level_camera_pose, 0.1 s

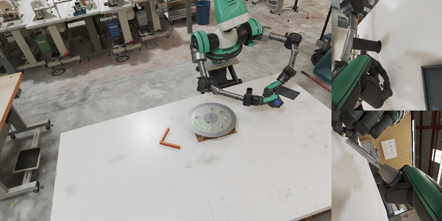R 601 1011 1074, 67 59 -45, 74 -55 38, 0, tips 35 64 103, 20 37 69, 5 36 69, -9 32 65, -21 30 62. L 580 1060 1218, -11 85 -52, 98 1 -20, 0, tips 17 -39 106, 19 -52 108, 6 -45 63, -10 -43 56, -22 -42 51. Base. Camera 1064, -8 66 75, 99 13 0
R650753519567559455574445538000t500500500i500500500m500500500r500500500l500500500 L645765555489585448598501480000t500500500i500500500m500500500r500500500l500500500 B500500500

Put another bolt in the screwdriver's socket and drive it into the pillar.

Rt499502499i500507488m500508489r498509487l500510486 L645765554489585448598500480000t501495497i501505497m500501501
